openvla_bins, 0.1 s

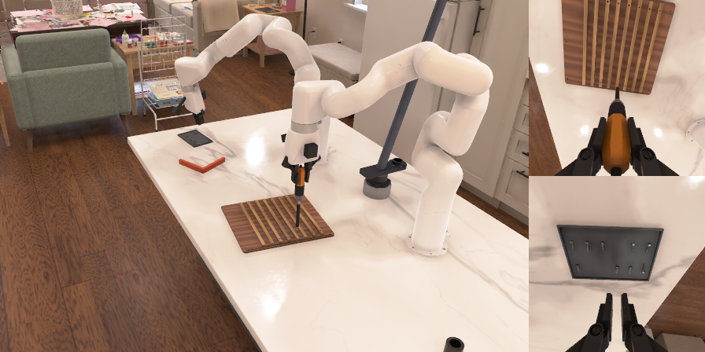R -288 -253 2264, 16 79 59, -63 -38 68, 11. L 108 -4 1532, -3 87 49, 89 -20 41, 27. Camera 1740, 2 -87 -49

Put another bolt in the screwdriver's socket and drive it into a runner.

128 131 130 128 128 128 32 128 129 128 128 128 128 3
